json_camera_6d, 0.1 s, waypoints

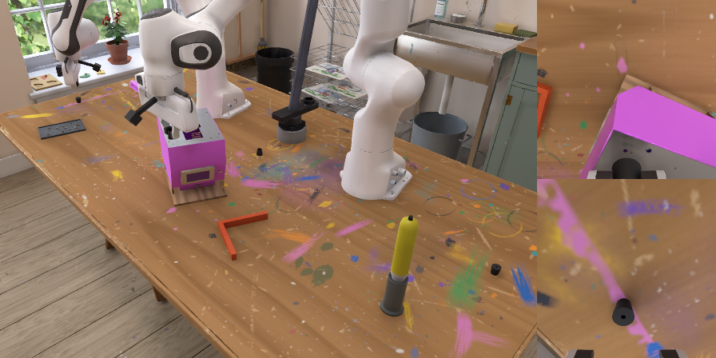R -755 -366 1801, 0 85 53, 23 52 -82, 42. L -240 -118 1138, 0 84 54, -69 -39 61, 17. Camera 735, 0 -84 -54
{"right": {"position": [-0.755, -0.366, 1.801], "rotation": [0.972, -0.122, 0.198, 0.233, 0.518, -0.823], "gripper": 0.042}, "left": {"position": [-0.240, -0.118, 1.138], "rotation": [-0.727, 0.369, -0.579, -0.687, -0.392, 0.612], "gripper": 0.017}}

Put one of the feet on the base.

{"right": {"position": [-0.757, -0.365, 1.804], "rotation": [0.970, -0.126, 0.209, 0.244, 0.521, -0.818], "gripper": 0.042}, "left": {"position": [-0.241, -0.118, 1.138], "rotation": [-0.727, 0.370, -0.578, -0.687, -0.393, 0.612], "gripper": 0.000}}
